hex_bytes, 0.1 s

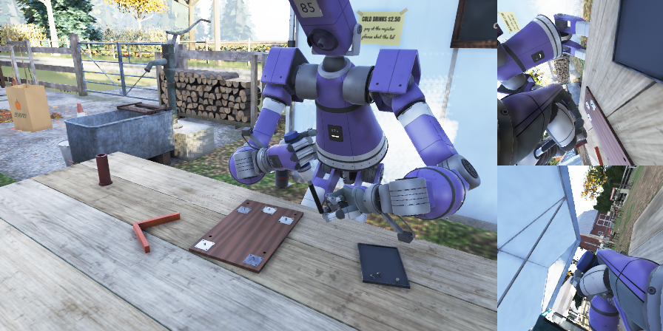R 167 210 751, 91 -42 3, -1 -8 -100, 0, tips 35 64 103, 20 38 68, 5 37 68, -9 33 62. L 175 406 737, -87 46 16, -22 -9 -97, 0, tips 19 -41 106, 19 -54 107, 7 -44 64, -10 -43 57. Base. Camera 498, 0 35 94, 100 0 0

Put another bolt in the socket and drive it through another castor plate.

800800800800800800FFF8008008008008008008008008008008008007FC80880C800800800FF27FE7EC7F2800800800800800800800800800800800800
